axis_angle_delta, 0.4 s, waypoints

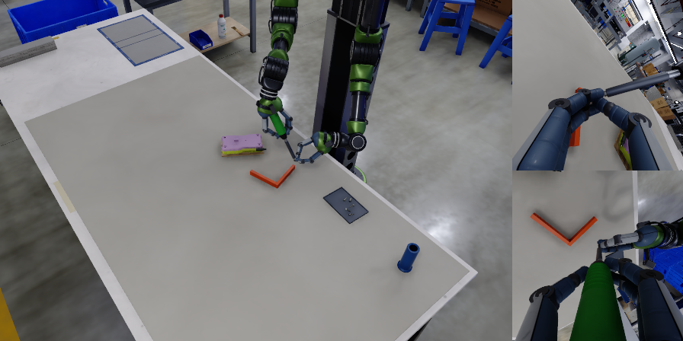R 476 221 986, -20 38 -90, -92 25 31, 20, tips 0 -19 145, 12 18 146, -12 18 146. L 433 274 866, 94 -14 -31, 11 -73 67, 0, tips 0 1 142, 12 0 144, -12 0 144. Base. Camera 1246 1074 1995, -42 -55 -73, -79 61 0

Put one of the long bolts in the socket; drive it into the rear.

right position: -0.1 0.1 -0.2; rotation: -0.23 0.38 -0.90 19.3; gripper: 0.5; thumb: 0.0 2.9 -1.5; index: 0.0 -2.1 -0.8; middle: 0.0 -2.4 -1.1
left position: 0.0 0.0 0.1; rotation: 0.19 -0.97 -0.18 0.1; thumb: 0.0 -2.2 -1.6; index: 0.0 1.9 -1.1; middle: 0.0 1.8 -1.0
base: 0.0 0.0 0.0
